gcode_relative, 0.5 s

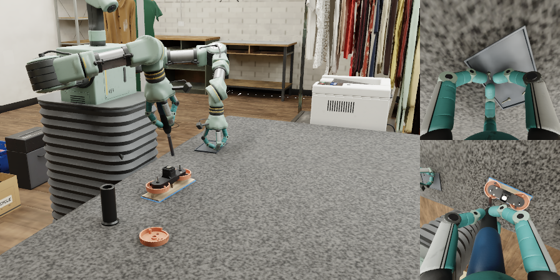R 474 -259 224, 3 32 -95, -30 -90 -32, 20, tips 0 -18 145, 15 -3 143, -9 19 144. L 462 167 5, 0 0 -100, -100 -6 0, 13, tips 0 15 133, 12 -7 133, -13 -7 132. Base. Camera 1107 -1359 555, -39 87 -30, 92 40 0

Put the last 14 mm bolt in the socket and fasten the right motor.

T1 G91 G1 X0.0 Y0.0 Z0.0 A0.0 B0.0 C0.0 S5.4
T2 G91 G1 X-0.7 Y0.3 Z-1.5 A0.0 B0.0 C0.0 S13.1
